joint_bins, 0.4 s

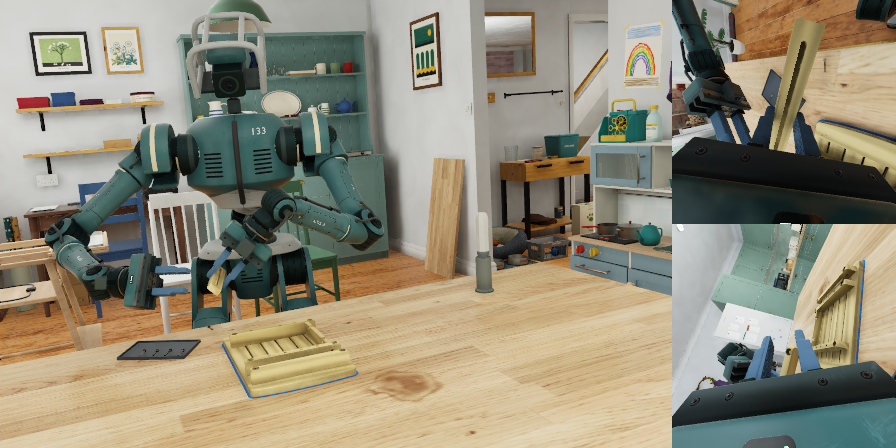R joints 31 47 -51 89 -17 35 -49, 526 -119 159, 44 90 4, 44 -18 -88, 31. L joints 40 16 -45 99 68 -78 55, 440 -54 138, 0 -70 -71, -1 71 -70, 27. Torso joints 385. Base. Camera 1741 74 447, -98 11 -16, 12 99 -8

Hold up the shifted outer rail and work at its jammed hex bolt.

128 128 128 128 128 128 128 71 137 146 127 147 128 100 143 1 128 128 128 128
